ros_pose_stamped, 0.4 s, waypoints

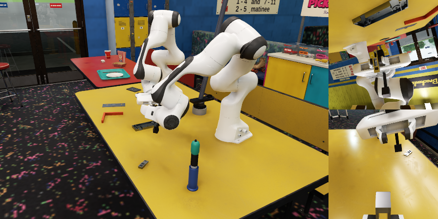R 388 72 143, 22 89 -41, 98 -21 6, 14. L 443 213 182, -25 -95 -20, 91 -30 29, 38. Camera 1015 1326 711, -45 -81 -39, -88 48 1
right_pose: {position: {x: 0.3877, y: 0.0722, z: 0.1429}, orientation: {x: -0.643, y: -0.538, z: -0.438, w: 0.323}}
right_gripper: {position: 0.0139}
left_pose: {position: {x: 0.4427, y: 0.2134, z: 0.1821}, orientation: {x: 0.679, y: 0.376, z: -0.436, w: 0.455}}
left_gripper: {position: 0.0379}

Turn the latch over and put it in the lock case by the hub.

right_pose: {position: {x: 0.3843, y: 0.0593, z: 0.1132}, orientation: {x: -0.700, y: -0.630, z: -0.277, w: 0.193}}
right_gripper: {position: 0.0000}
left_pose: {position: {x: 0.4843, y: 0.2587, z: 0.1580}, orientation: {x: 0.835, y: 0.237, z: -0.250, w: 0.428}}
left_gripper: {position: 0.0600}
